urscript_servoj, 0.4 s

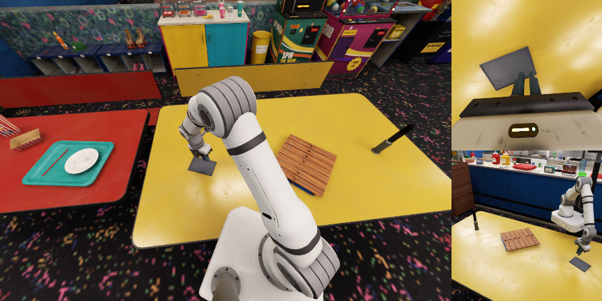R joints -60 45 98 -11 47 -105, 346 438 97, 4 -22 -98, -12 -97 21, 10. Torso joints 525. Base. Head 22 55. Camera -10 178 785, 53 22 -82, 38 -92 0
servoj([-1.0515, 0.7904, 1.7144, -0.1955, 0.8232, -1.8271])
rq_move(232)
set_torso([0.525])
set_base([0.000, 0.000, 0.0000])
set_head([0.3909, 0.9588])

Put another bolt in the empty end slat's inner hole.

servoj([-1.0860, 0.8507, 1.6319, 0.0529, 0.7301, -2.1574])
set_base([0.000, 0.000, 0.0002])
set_head([0.3898, 0.9583])
